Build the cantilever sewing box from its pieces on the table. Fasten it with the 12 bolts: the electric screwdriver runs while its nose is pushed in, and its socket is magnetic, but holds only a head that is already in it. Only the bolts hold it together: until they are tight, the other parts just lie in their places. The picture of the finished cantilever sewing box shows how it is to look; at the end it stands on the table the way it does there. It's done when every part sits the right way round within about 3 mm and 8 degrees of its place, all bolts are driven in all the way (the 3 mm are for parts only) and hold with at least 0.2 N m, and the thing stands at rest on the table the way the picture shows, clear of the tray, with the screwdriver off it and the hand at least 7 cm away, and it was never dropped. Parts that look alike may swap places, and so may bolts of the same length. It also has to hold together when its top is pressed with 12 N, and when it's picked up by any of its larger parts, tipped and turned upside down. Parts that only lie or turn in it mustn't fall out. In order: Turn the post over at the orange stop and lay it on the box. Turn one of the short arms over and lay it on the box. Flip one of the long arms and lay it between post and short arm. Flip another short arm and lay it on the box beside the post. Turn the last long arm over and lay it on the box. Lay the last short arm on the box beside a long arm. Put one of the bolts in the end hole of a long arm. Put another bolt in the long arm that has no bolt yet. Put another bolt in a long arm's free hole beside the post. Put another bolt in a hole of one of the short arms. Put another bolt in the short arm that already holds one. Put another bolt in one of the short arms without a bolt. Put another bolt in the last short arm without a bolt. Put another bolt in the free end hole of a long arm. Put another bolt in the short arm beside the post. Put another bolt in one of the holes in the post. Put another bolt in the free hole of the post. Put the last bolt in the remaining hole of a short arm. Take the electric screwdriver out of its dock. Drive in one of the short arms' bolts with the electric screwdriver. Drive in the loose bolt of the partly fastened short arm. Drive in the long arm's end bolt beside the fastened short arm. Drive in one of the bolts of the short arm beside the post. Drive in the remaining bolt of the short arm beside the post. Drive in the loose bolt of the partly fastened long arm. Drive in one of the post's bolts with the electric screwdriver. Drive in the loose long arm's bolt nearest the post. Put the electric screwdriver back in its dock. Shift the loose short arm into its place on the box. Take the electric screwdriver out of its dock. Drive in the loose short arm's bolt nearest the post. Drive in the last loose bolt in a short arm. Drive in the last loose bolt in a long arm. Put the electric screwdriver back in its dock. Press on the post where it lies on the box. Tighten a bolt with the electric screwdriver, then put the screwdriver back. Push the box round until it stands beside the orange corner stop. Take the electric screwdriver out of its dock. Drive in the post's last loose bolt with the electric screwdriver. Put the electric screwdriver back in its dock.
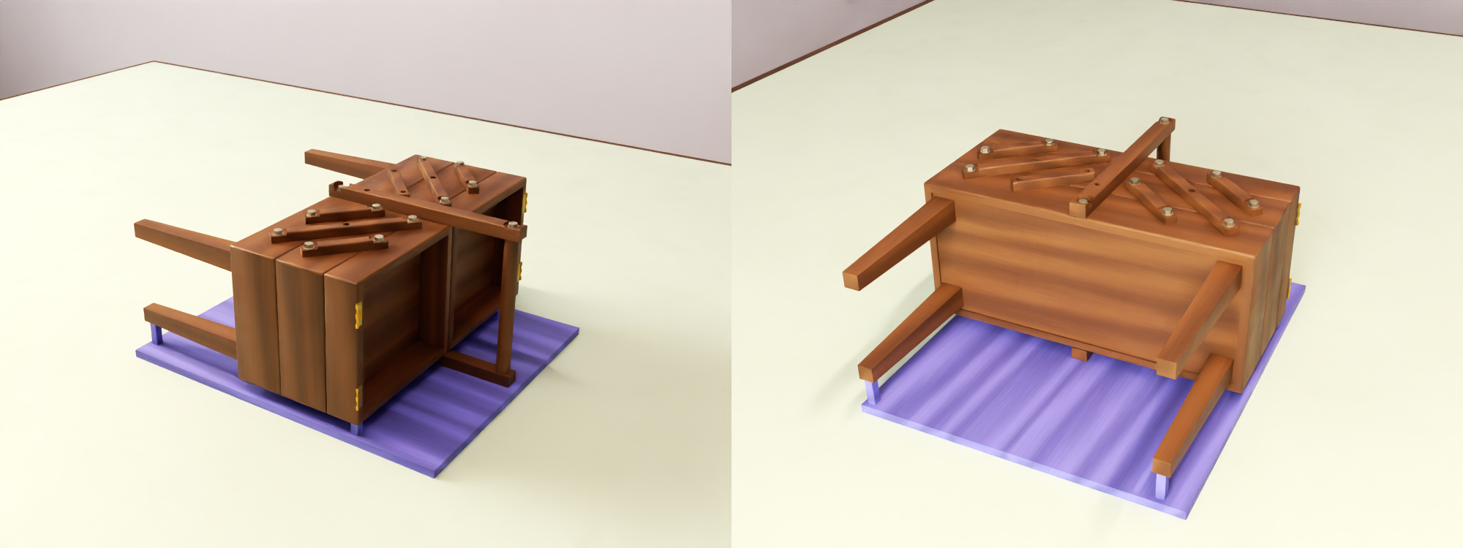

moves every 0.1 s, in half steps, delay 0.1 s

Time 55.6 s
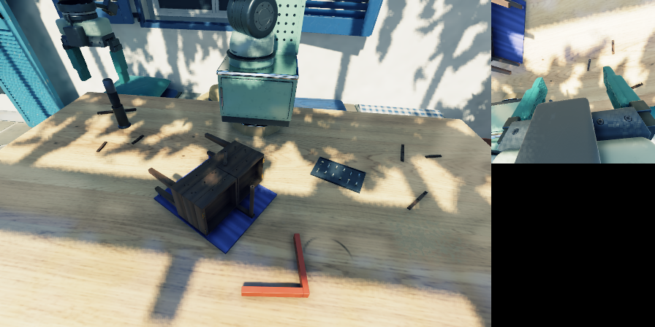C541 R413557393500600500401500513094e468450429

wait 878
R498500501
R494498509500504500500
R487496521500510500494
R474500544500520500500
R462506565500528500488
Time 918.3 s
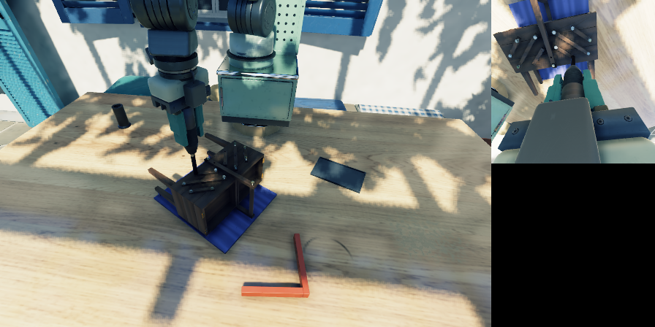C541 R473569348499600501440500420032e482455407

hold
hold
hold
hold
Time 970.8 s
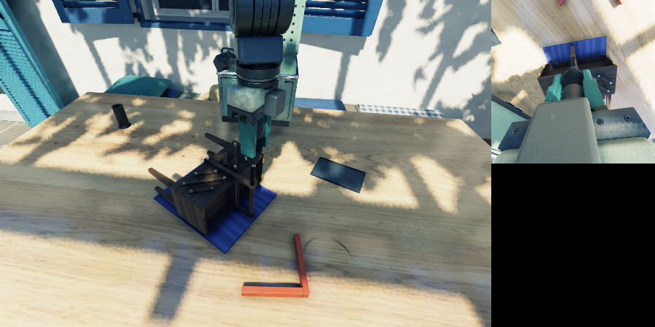C541 R506568339501600499441500420032e496456400

R500510500
hold
hold
R499510503
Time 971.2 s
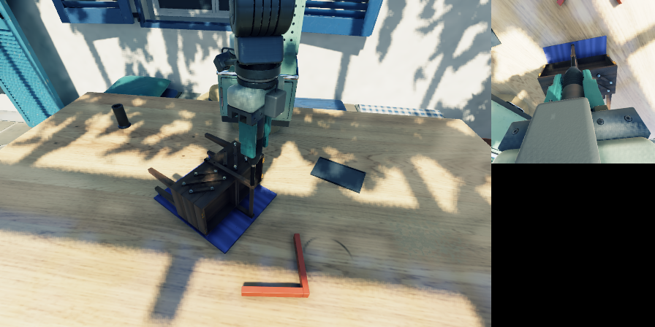C541 R506568339501600499440500420032e496456400

hold
hold
hold
hold
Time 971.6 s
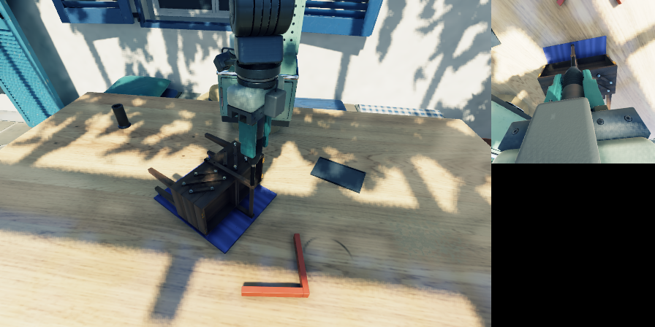C541 R506568339501600499440500420032e496456400

hold
hold
hold
hold
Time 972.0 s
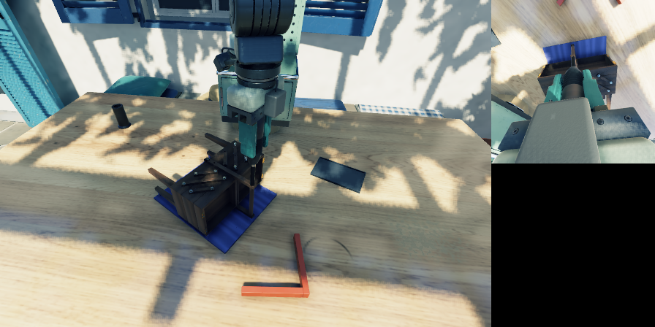C541 R506568339501600499440500420032e496456400

hold
hold
R501498502
R501462502
R499438506
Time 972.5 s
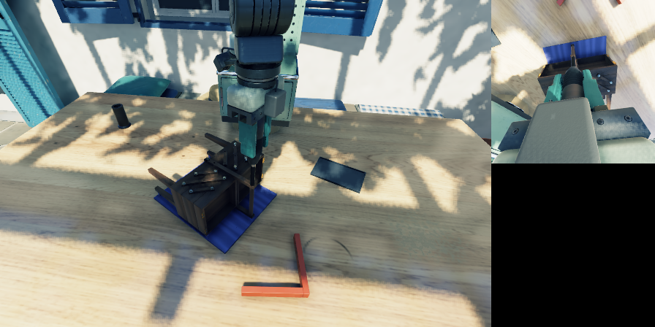C541 R506568339501600499440499420032e496456401

R492448513
R480478528
R468496548
R463496556
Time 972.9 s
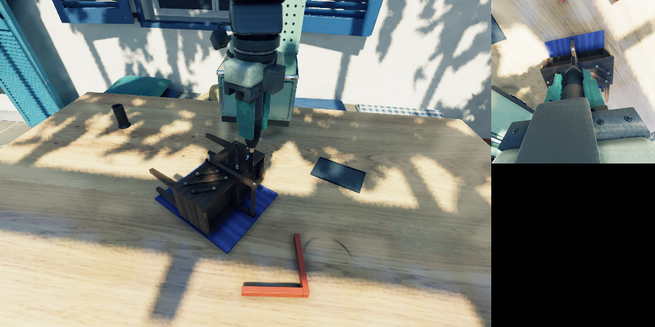C541 R504560342501600499440500420032e496452407

R467498551
R479498533
R490498517
hold
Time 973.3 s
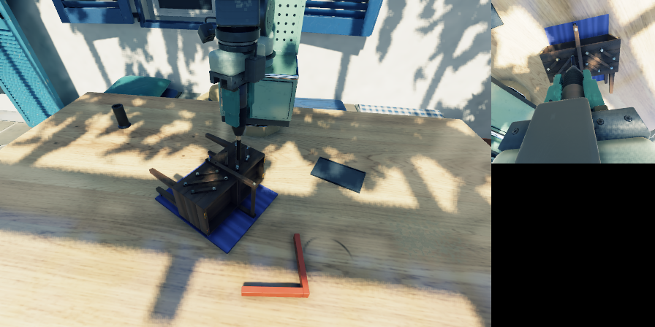C541 R498560352501600499440500420032e494448414

hold
hold
hold
hold
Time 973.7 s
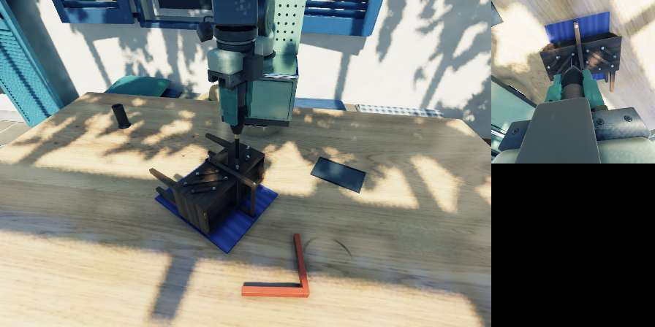C541 R498560353501600499440500420032e494448415

hold
hold
hold
hold
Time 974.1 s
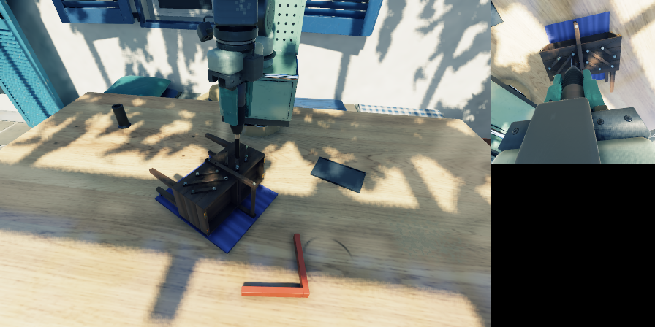C541 R498560353501600499440500420032e494448415

hold
hold
hold
hold
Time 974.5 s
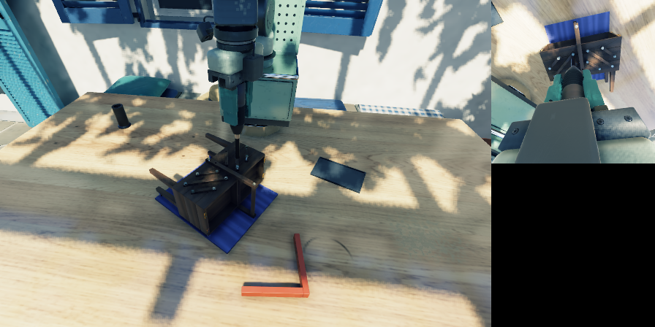C541 R498560353501600499440500420032e494448415

hold
hold
hold
hold
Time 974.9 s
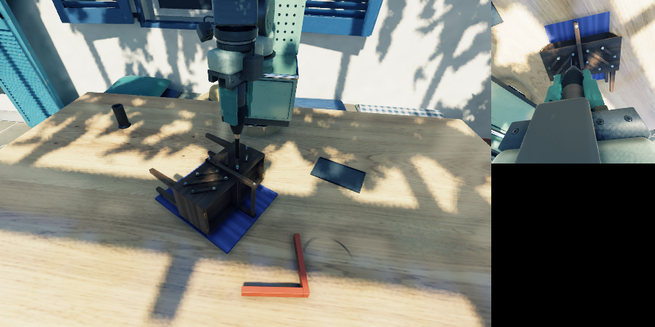C541 R498560353501600499440500420032e494448415

hold
hold
hold
hold
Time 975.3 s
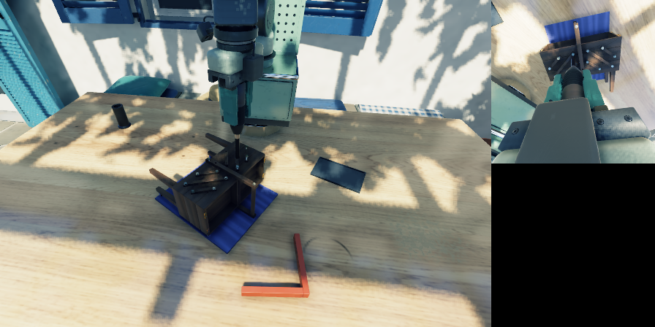C541 R498560353501600499440500420032e494448415

hold
hold
hold
hold
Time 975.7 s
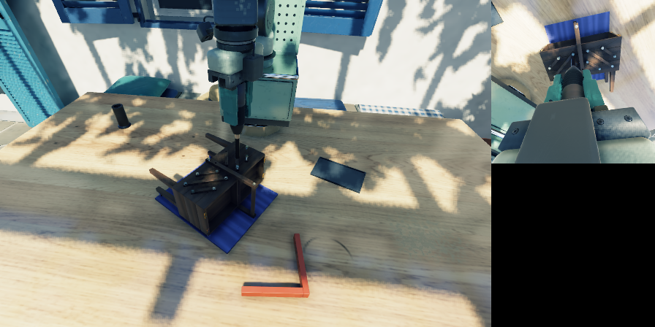C541 R498560353501600499440500420032e494448415

hold
hold
hold
hold
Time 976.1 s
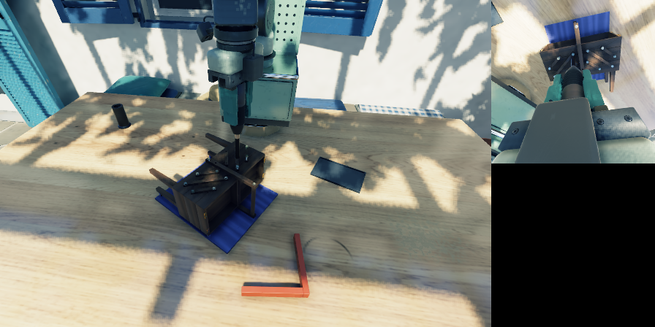C541 R498560353501600499440500420032e494448415

hold
hold
hold
hold
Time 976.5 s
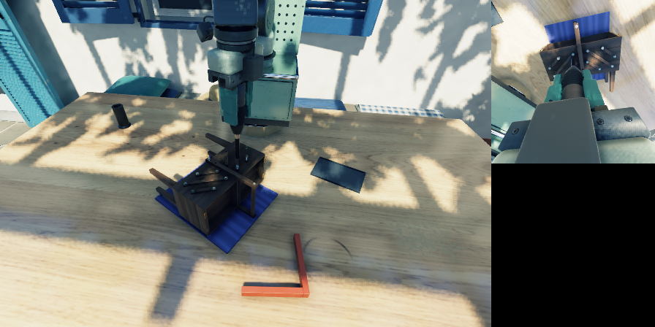C541 R498560353501600499440500420032e494448415

hold
R500504500
R500510500
R500520500
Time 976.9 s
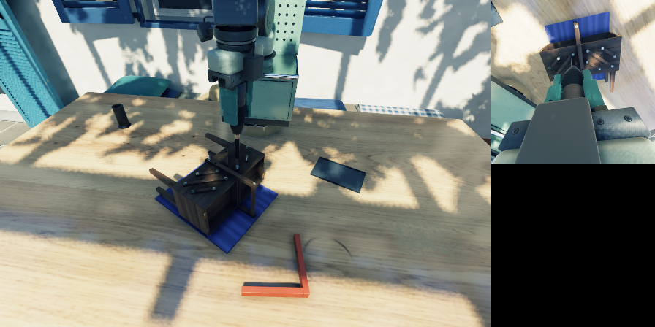C541 R498560353501600499440500420032e494448415

R498526501
R499524503
R498516501
R500508500
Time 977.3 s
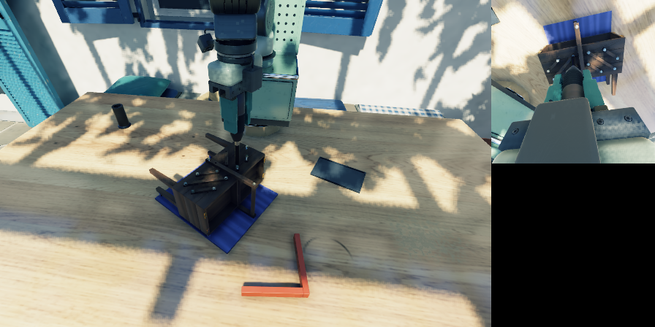C541 R497565353501600499440500420032e493449412

R500504500
R500502500
R500502500
hold
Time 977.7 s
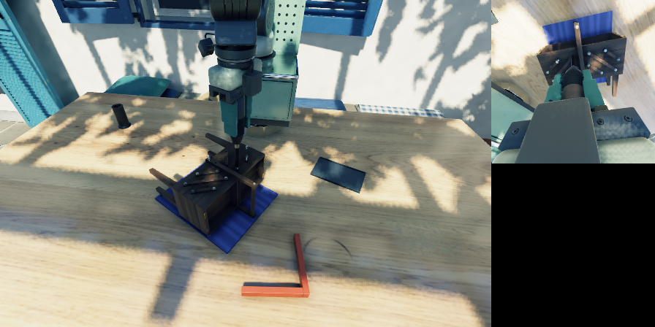C541 R497566353501600499440500420032e493450411

hold
hold
hold
hold
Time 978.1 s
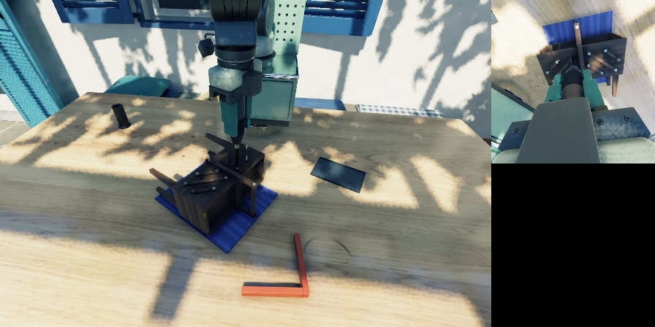C541 R497566353501600499440500420032e493450411

hold
hold
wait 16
R500502500
R500504500
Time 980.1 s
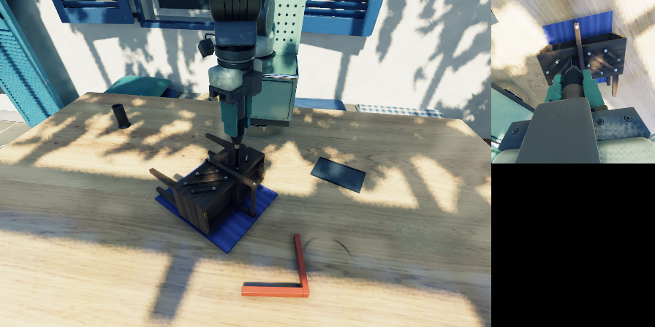C541 R497566353501600499440500420032e493450411

R500508500
hold
hold
R500506500
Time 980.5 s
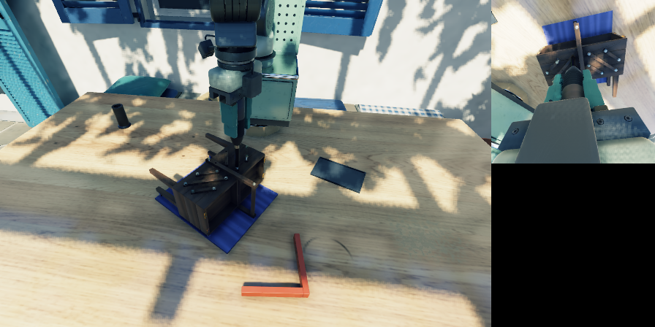C541 R497567353500600499440500420032e493450410

R501508502
R500506500
R500506500
hold
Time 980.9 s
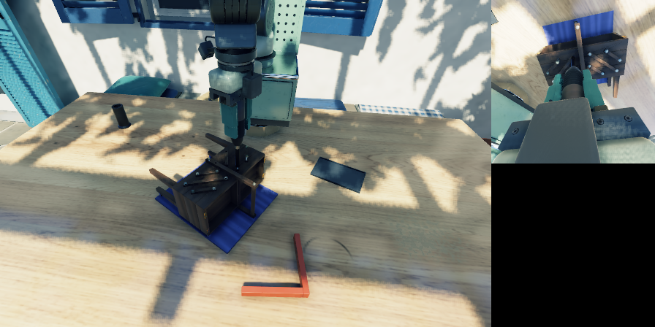C541 R497567353501600500440500420032e493450410

R500508500
hold
hold
hold
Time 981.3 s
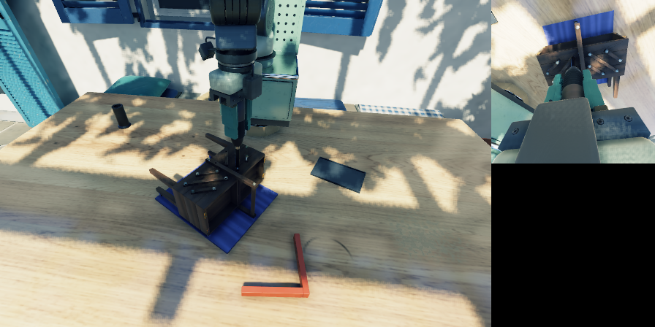C541 R498568353501600500440500420032e493451410

hold
hold
hold
hold
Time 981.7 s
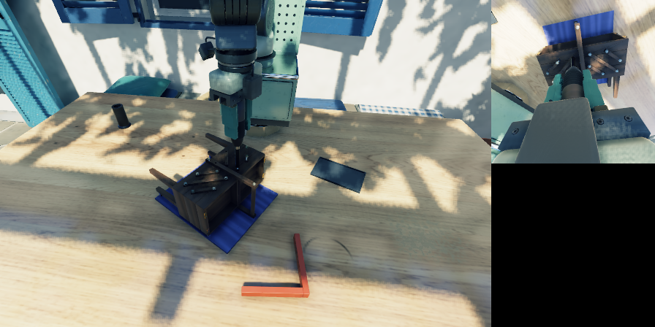C541 R498568353501600500440500420032e493451410

hold
hold
hold
hold
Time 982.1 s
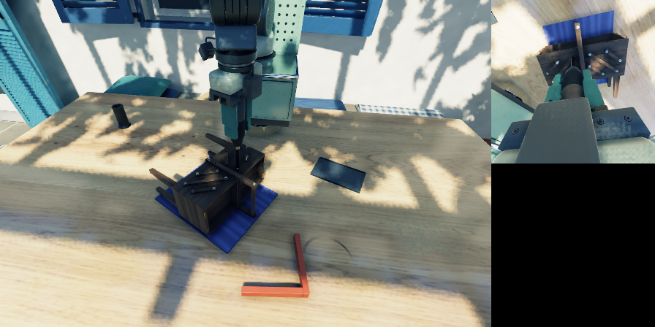C541 R498568353501600500440500420032e493451410

R499506498
R499508498
hold
hold
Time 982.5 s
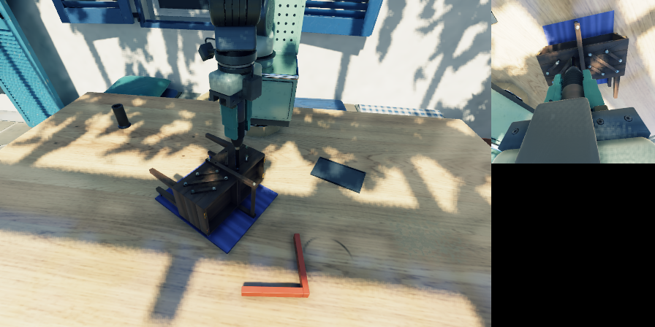C541 R497568353501600500440501420032e493451409

R500506500
R500508500
hold
hold
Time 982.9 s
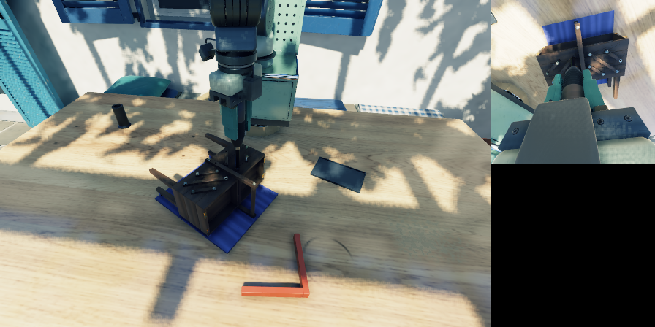C541 R498568353501600500440500420032e493451409

hold
hold
R500508500
hold
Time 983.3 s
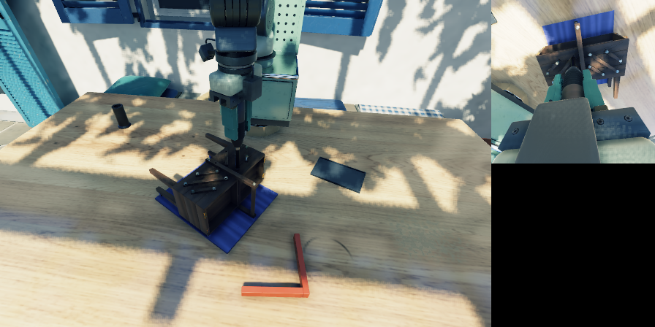C541 R498568353501600500440500420032e493451409

hold
hold
R499508498
hold
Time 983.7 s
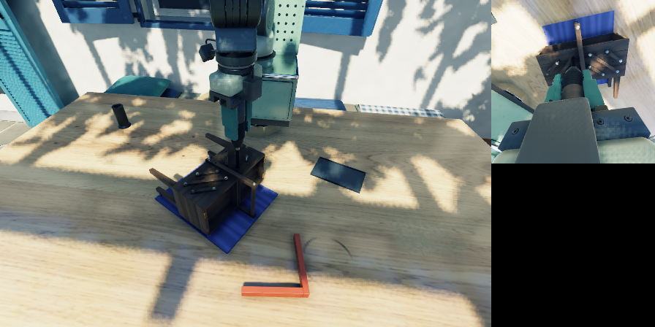C541 R498569353501600500440500420032e493451409

hold
R500508500
hold
hold
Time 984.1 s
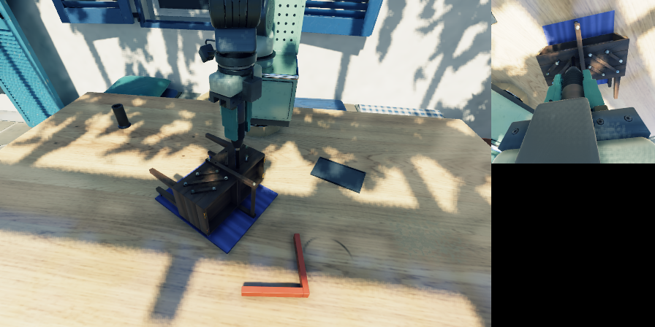C541 R498569353501600500440500420032e493451409

hold
hold
R500508500
hold
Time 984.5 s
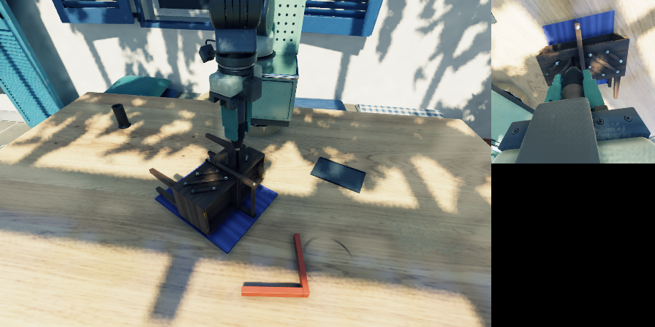C541 R498569353501600500440500420032e493451409

hold
hold
hold
R499508498
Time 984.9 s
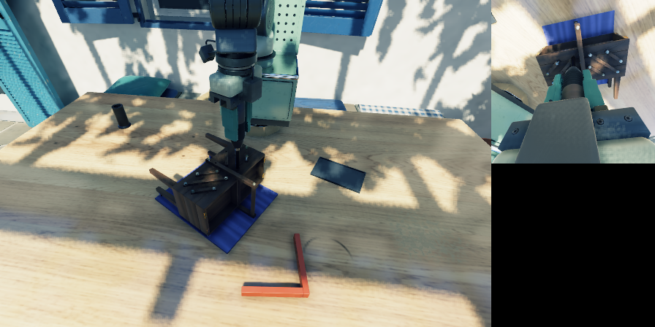C541 R498569353501600500440500420032e493451409

hold
hold
R500508500
hold
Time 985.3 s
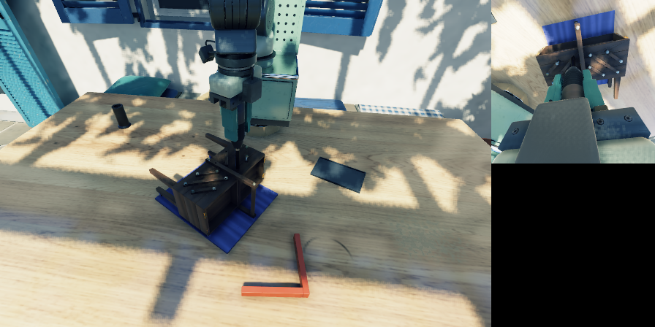C541 R497569353501600500440501420032e493451409

hold
hold
hold
R500508500
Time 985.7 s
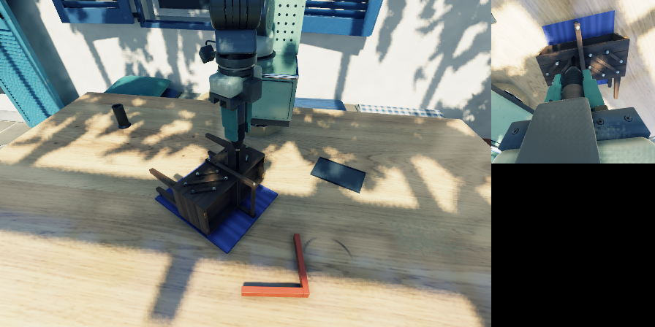C541 R498569353501600500440500420032e493451409

hold
hold
hold
hold
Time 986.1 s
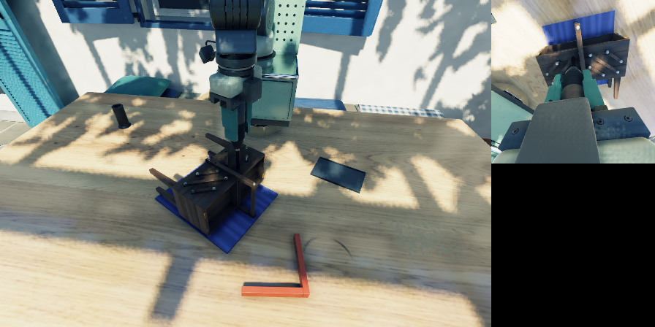C541 R498569353501600500440500420032e493451409

hold
R499508498
hold
hold
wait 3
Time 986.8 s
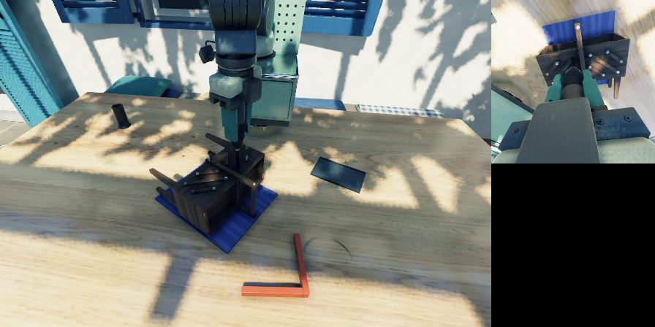C541 R497569353501600500440501420032e493451409

hold
hold
hold
hold
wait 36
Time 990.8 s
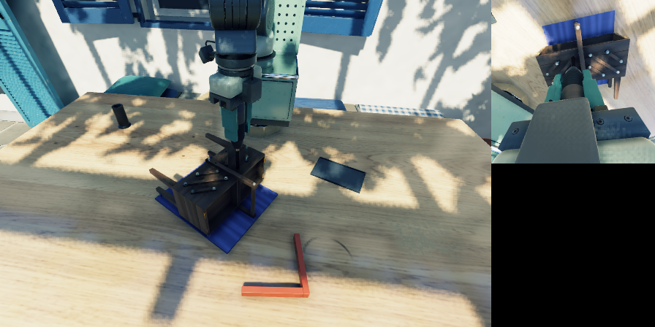C541 R497569353501600500440501420032e493451409

hold
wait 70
R500508500
R499482503
R501446504
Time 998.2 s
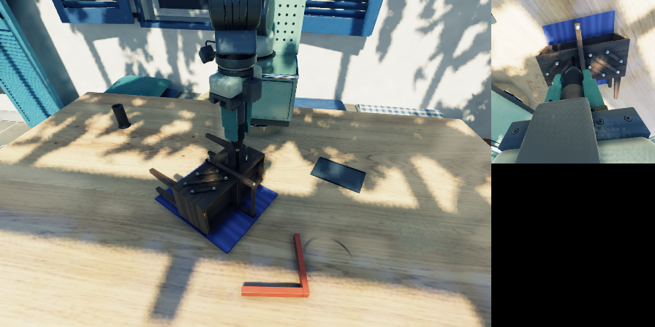C541 R497569353501600500440500420032e493451409

R502444511
R503472515
R506502527
R510514539
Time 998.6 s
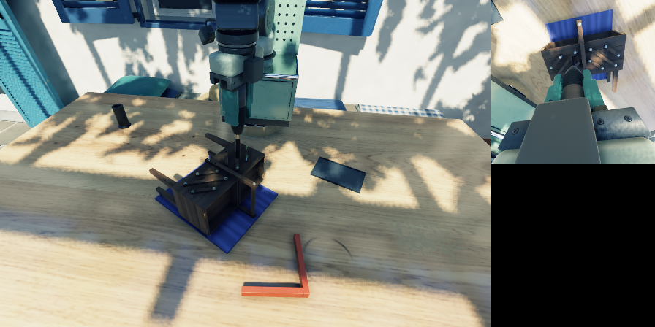C541 R498562355501600499440500420032e494447415

R510514539
R507510529
R504504517
hold
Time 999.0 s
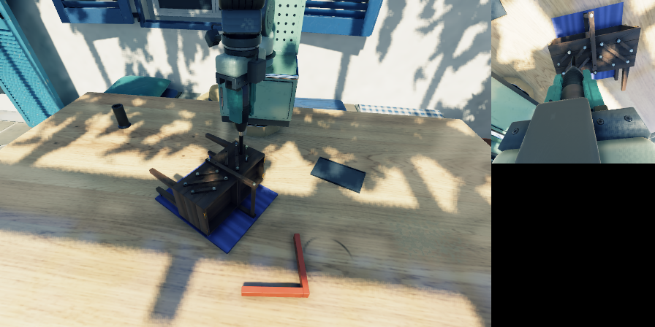C541 R500564362501600499440500420032e495446418

hold
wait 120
R500502500
R500504500
R500508500
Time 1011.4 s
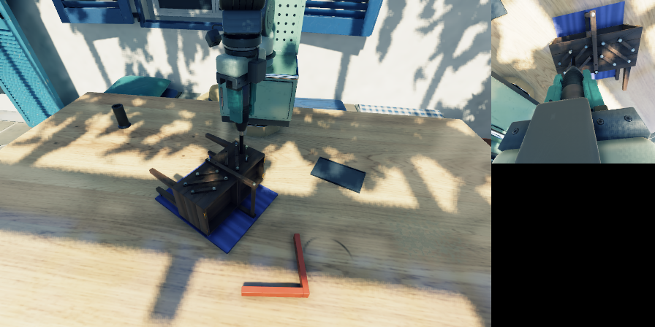C541 R500565363501600499440500420032e495446418

R500510500
R502512499
R502508499
R500506500
